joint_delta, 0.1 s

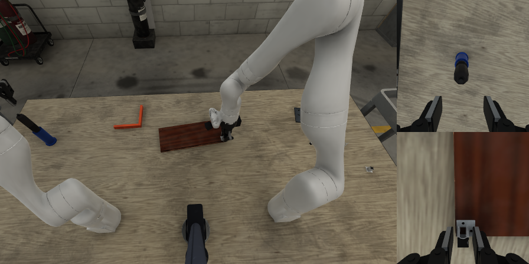R joints 18 35 -15 120 19 28 50, 385 -152 46, 0 0 -100, 99 13 0, 24. L joints -37 26 10 77 -4 78 35, 419 667 286, 0 0 -100, 22 -98 0, 51. Camera -90 -4 813, 55 -3 -84, -5 -100 0

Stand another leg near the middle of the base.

R494489493497495513504500
